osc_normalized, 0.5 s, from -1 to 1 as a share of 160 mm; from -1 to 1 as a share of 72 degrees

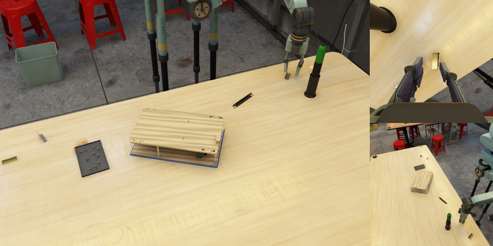R 585 307 805, 0 0 -100, -68 -73 0, 40. Base. Camera 1669 -549 1713, -70 23 -68, 33 94 -3

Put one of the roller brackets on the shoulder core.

[0.031, 0.028, -0.072, 0.000, 0.000, 0.000, 0.34, 0.000, 0.000, 0.000]
